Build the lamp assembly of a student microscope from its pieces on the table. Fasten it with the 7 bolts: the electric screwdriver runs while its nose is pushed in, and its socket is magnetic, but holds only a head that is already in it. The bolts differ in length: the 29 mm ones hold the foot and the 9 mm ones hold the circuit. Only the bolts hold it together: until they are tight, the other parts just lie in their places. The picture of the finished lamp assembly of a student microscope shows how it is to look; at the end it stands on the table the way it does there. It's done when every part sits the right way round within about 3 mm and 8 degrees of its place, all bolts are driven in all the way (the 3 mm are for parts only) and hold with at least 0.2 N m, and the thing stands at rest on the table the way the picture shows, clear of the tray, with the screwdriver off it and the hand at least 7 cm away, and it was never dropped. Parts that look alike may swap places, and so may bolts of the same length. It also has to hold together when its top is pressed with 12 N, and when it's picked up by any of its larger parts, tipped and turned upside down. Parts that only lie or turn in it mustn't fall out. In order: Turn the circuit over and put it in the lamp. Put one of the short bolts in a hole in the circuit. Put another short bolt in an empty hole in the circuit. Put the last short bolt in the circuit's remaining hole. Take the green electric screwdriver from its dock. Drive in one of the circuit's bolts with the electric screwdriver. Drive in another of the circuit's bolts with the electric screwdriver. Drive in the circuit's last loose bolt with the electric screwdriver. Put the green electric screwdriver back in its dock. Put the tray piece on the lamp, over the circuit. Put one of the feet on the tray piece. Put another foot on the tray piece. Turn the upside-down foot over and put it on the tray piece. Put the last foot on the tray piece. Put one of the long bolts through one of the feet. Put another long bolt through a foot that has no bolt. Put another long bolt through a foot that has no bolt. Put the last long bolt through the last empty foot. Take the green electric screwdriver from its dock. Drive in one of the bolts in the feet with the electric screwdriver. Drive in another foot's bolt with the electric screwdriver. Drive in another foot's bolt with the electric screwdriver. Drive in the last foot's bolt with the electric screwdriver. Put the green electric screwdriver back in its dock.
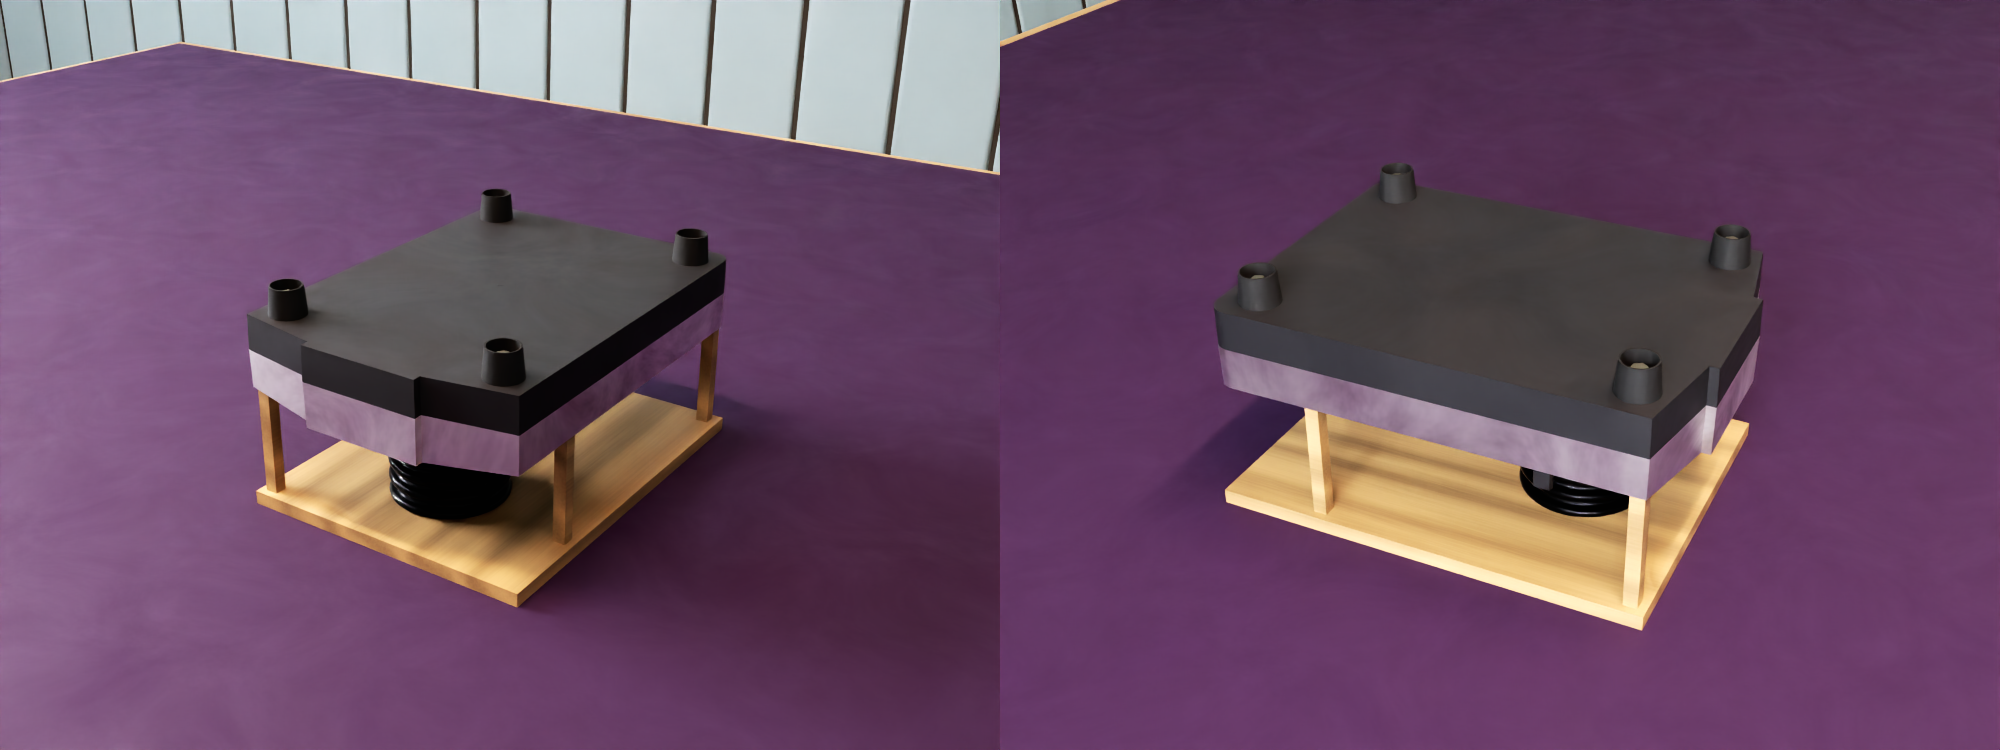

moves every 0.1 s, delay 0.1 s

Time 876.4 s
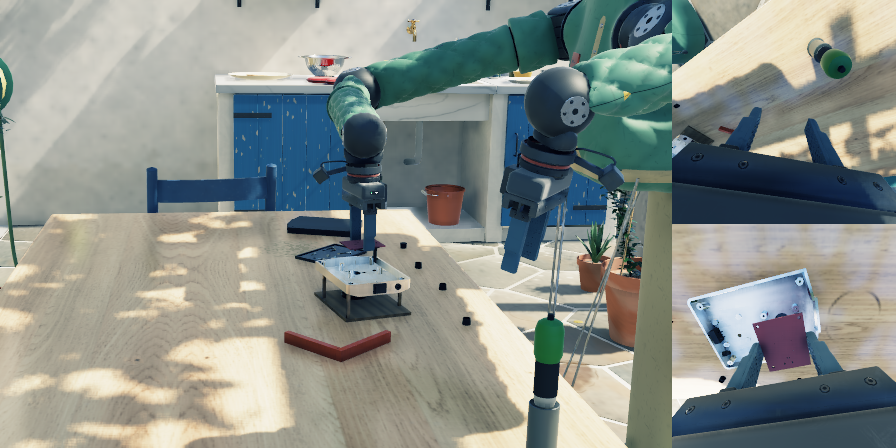C514 R514623705501600500464500593058e514559832 L562588550487599510445501417059e688498580

R501498501 L515506461493510491500
L512504467494509493500
L508503478495506496500
L506501488497503497500
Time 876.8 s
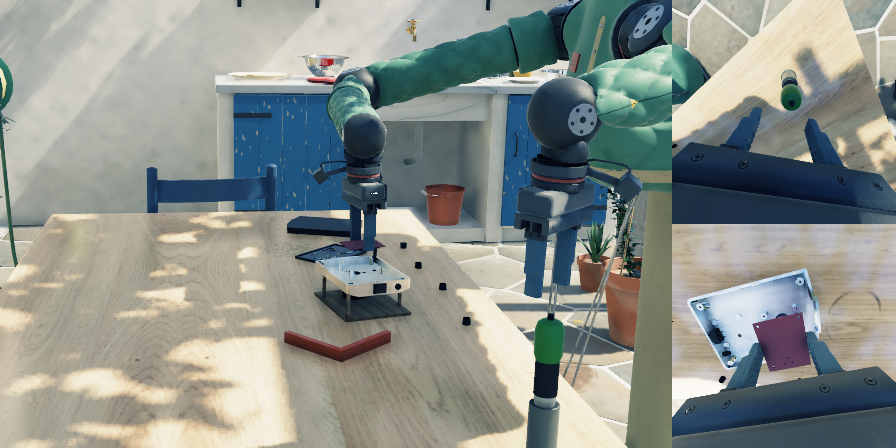C514 R514623705501600500464500593058e514559832 L567591533499600502433501426059e683503578

L503498497
L501498500499500500500
hold
hold
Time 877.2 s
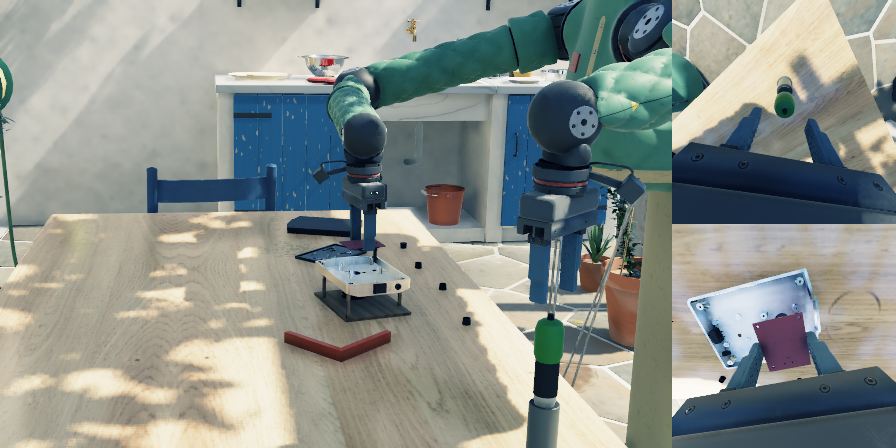C514 R514623705501600500464501593058e514559832 L568591531500600500432500427059e683504578

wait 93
R501499501
R501501501
R501503501
R501505502499500501500
